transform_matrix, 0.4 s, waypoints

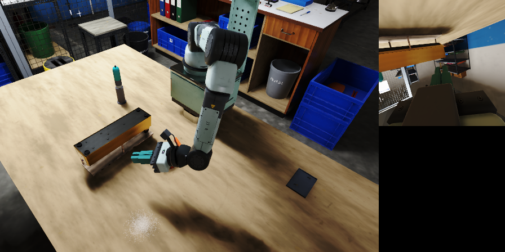R 477 112 138, 53 -80 -28, 83 56 0, 6. Camera 754 585 790, -55 -48 -68, -69 72 4
matrix: -0.157 0.832 0.533 0.477 0.236 0.555 -0.798 0.112 -0.959 0.001 -0.283 0.138; gripper: 0.006

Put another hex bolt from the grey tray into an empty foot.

matrix: -0.025 0.746 0.665 0.577 0.021 0.666 -0.746 0.010 -0.999 -0.005 -0.032 0.157; gripper: 0.000
